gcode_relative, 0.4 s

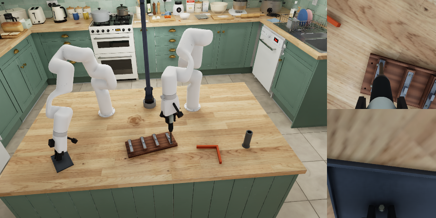R 505 -551 33, 24 -28 -93, 76 65 0, 13. L 456 126 222, 3 2 -100, 49 -87 -1, 34. Camera 1444 44 1028, -80 4 -60, 7 100 -3

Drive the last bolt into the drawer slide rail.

T1 G91 G1 X0.0 Y-1.0 Z8.6 A0.5 B0.1 C0.0 S9.0
T2 G91 G1 X0.0 Y0.1 Z0.0 A0.0 B0.0 C0.0 S0.2
